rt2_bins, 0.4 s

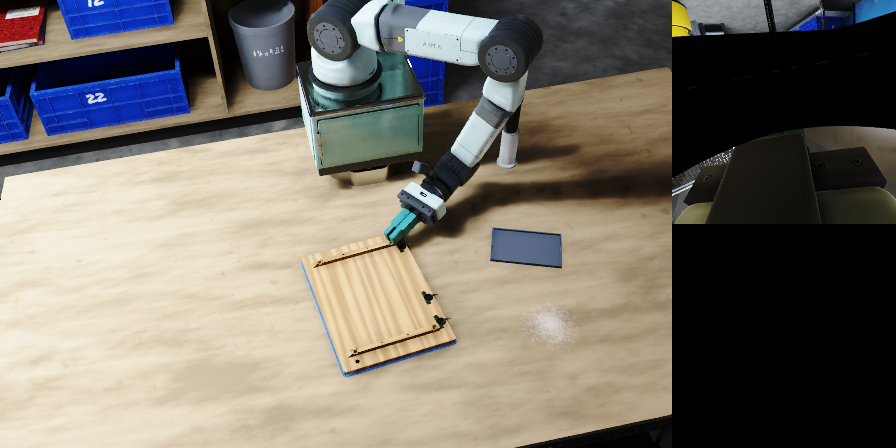R 305 2 40, 52 -81 -27, 84 54 0, 6. Camera 1352 -247 1173, -70 9 -71, 18 98 -6

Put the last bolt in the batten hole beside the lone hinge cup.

0 128 128 128 128 128 128 206
